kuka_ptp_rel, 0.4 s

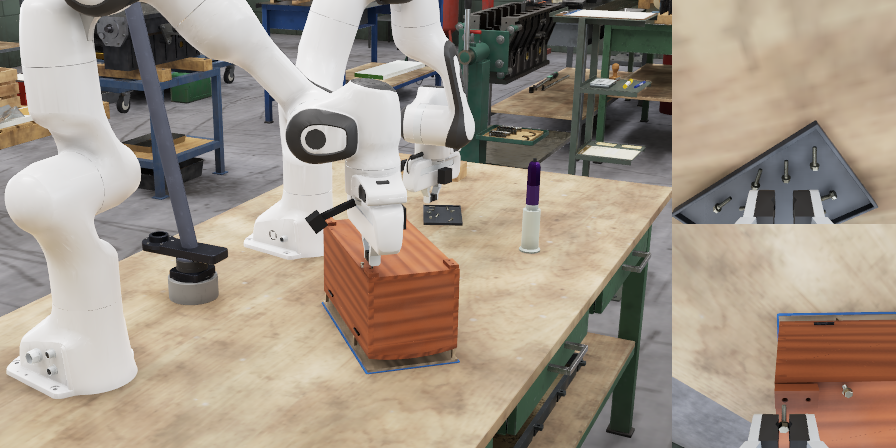R joints 3 -3 27 142 2 41 -194, 466 -126 209, 0 0 -100, -67 74 0, 6. L joints -40 19 -22 152 34 12 -107, 202 736 40, 0 0 -100, 22 98 0, 11. Camera 1131 -1455 757, -46 83 -32, 88 48 -1

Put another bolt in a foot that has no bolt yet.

R: PTP_REL {A1 0.22, A2 0.46, A3 -0.12, A4 -0.07, A5 -0.32, A6 -0.32, A7 -4.02}
R: GRIP(0.1)
L: PTP_REL {A1 -1.42, A2 1.76, A3 2.43, A4 -0.91, A5 1.97, A6 -0.95, A7 -0.94}
